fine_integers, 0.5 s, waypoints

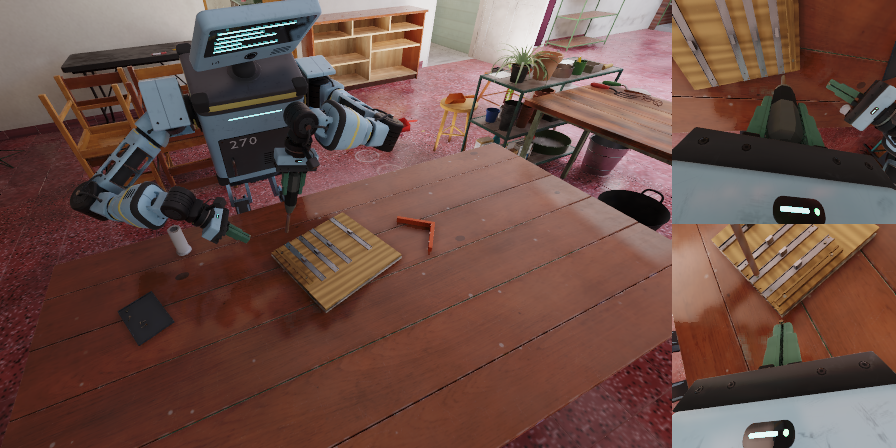R 420 -142 105, 18 67 -72, 97 -25 0, 2. L 431 20 239, -5 -21 -98, -7 -97 21, 34. Base. Camera 1179 -157 766, -70 29 -66, 40 91 -3
41952,-14249,10453,-20255,-15643,-8152,181,43127,1981,23867,29253,-1081,-680,3375,0,0,0

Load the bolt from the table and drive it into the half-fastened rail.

41920,-14333,10531,-20269,-15681,-8179,42,45216,-252,26222,25724,-2736,-1144,0,3,-17,0
